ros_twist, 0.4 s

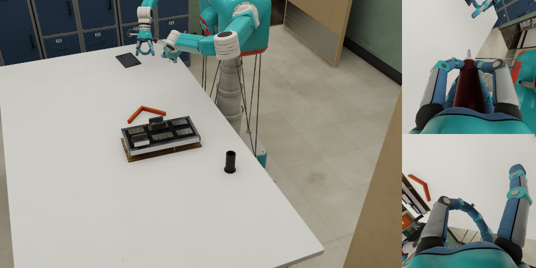R 442 -115 115, 15 47 -87, -91 -28 -30, 0, tips 0 -5 111, 84 0 117, 0 4 111, -84 0 118. L 355 144 235, -8 -73 -68, 19 -68 70, 26, tips 0 21 122, 20 0 122, 0 -19 122, -19 0 122. Base. Camera 754 2011 1233, -22 -76 -61, -96 28 1

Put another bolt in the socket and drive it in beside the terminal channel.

right_twist: {linear: {x: -0.027, y: 0.043, z: 0.015}, angular: {x: 0.06, y: -0.39, z: 0.59}}
right_gripper: {position: 0.000}
right_thumb: {thumb_x: 0.000, thumb_y: 0.000, thumb_z: 0.000}
right_index: {index_x: 0.000, index_y: 0.000, index_z: 0.000}
right_middle: {middle_x: 0.000, middle_y: 0.000, middle_z: 0.000}
right_ring: {ring_x: 0.000, ring_y: 0.000, ring_z: 0.000}
left_twist: {linear: {x: 0.000, y: 0.000, z: 0.000}, angular: {x: 0.00, y: 0.00, z: 0.00}}
left_gripper: {position: 0.011}
left_thumb: {thumb_x: 0.000, thumb_y: 0.000, thumb_z: 0.000}
left_index: {index_x: 0.000, index_y: 0.000, index_z: 0.000}
left_middle: {middle_x: 0.000, middle_y: 0.000, middle_z: 0.000}
left_ring: {ring_x: 0.000, ring_y: 0.000, ring_z: 0.000}
cmd_vel: {linear: {x: 0.000, y: 0.000}, angular: {z: 0.000}}
